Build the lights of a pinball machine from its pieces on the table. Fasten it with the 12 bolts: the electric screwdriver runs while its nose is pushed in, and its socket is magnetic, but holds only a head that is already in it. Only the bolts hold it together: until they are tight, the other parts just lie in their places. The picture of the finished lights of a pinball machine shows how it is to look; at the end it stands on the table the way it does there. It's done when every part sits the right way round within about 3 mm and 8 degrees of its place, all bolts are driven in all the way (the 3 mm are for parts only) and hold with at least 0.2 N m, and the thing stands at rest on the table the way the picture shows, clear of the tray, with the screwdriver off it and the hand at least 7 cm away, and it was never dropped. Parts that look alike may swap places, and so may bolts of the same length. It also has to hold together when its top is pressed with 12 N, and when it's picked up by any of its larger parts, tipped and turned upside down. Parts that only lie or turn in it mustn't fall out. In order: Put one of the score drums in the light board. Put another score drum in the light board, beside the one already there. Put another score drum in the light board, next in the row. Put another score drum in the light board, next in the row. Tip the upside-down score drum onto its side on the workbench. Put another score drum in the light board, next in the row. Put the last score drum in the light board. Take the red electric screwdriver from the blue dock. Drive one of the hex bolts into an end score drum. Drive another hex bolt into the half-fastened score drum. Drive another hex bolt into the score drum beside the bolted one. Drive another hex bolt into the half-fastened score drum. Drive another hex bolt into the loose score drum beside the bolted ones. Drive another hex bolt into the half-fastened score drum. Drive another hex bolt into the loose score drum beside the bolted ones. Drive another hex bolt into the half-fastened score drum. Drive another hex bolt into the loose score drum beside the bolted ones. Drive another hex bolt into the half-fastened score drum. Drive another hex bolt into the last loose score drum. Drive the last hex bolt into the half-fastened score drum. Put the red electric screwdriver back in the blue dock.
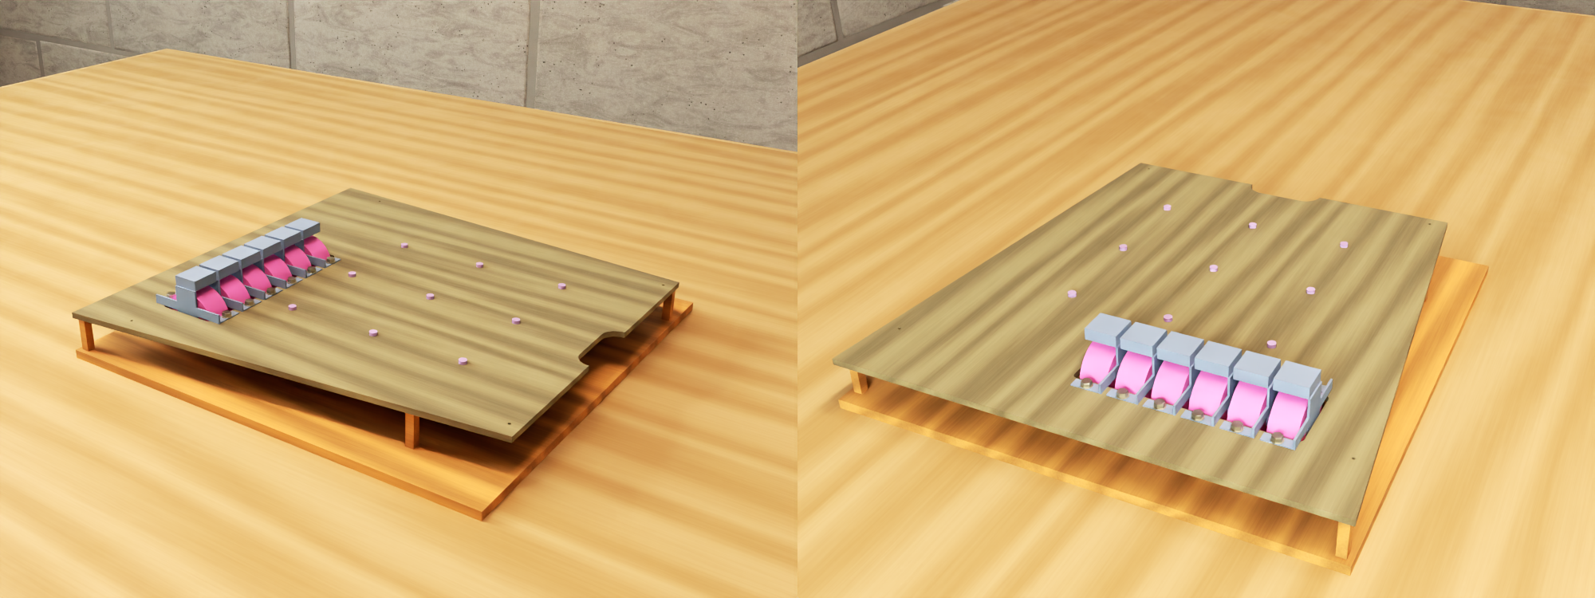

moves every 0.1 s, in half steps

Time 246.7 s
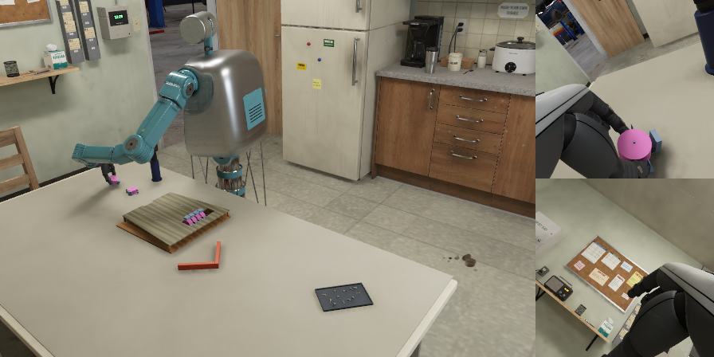C525 R359662883420548536457412520072t515487623i515605624m506544574e480666860 L318717716522597512498512401021t514479624i515431626m507455563e370662663

L494510501492488467500
L494512501492488467500
L492510499494488466500
L494510501494488466500
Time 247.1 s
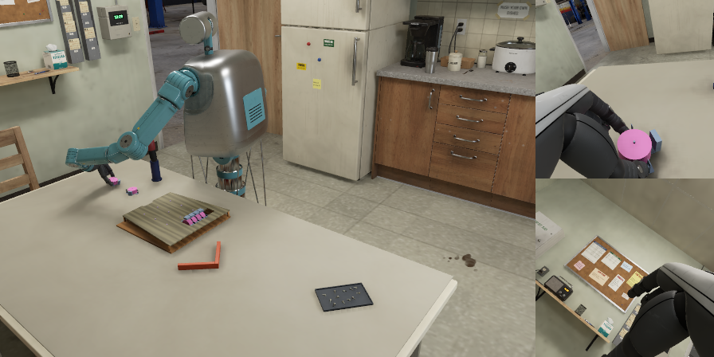C525 R359662883420548536457412520072t515487623i515605624m506544574e480666860 L317719716544589510510506401021t514479624i515431626m507455563e362661671

L496512501493488469500
L496512499493490471500
L496512499497494480500
L498512500499498492500t501488498i501511497
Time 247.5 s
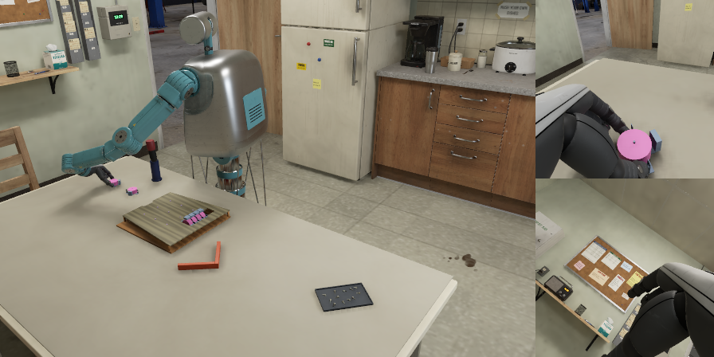C525 R359662883420548536457412520072t515487623i515605624m506544574e480666860 L317722716559580510516501401021t514479624i515431626m507455563e355659680

L500508500t501495499i501505499
Lt500501500i500499500
hold
Lt500502500i500498500
